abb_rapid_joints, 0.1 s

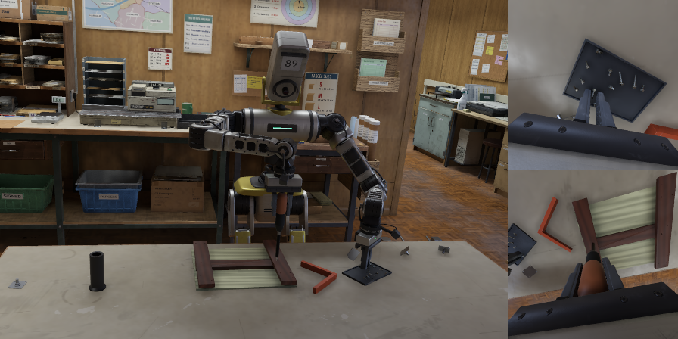R joints 92 23 -91 87 91 -90 64, 476 -72 963, 1 0 -100, 0 -100 0, 35. L joints 38 29 -38 80 -137 97 71, 488 237 775, 0 0 -100, 70 -71 0, 11. Torso joints 411. Base. Camera 1879 -429 1515, -94 18 -28, 16 98 6
T_ROB_R: MoveAbsJ [91.6,23.4,-90.9,87.5,91.1,-89.7,64.0], vmax, fine, tool0;
T_ROB_R: g_MoveTo 34.6;
T_ROB_L: MoveAbsJ [37.6,28.8,-38.0,79.9,-137.0,96.9,71.1], vmax, fine, tool0;
T_ROB_L: g_MoveTo 11.1;
Set_torso [411.2];
Set_base [0.0,0.0,0.0];

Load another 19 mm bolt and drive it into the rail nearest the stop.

T_ROB_R: MoveAbsJ [91.7,23.2,-90.9,87.3,91.1,-89.8,63.9], vmax, fine, tool0;
T_ROB_R: g_MoveTo 24.6;
T_ROB_L: MoveAbsJ [37.4,28.7,-38.1,79.5,-137.1,96.3,70.9], vmax, fine, tool0;
T_ROB_L: g_MoveTo 10.9;
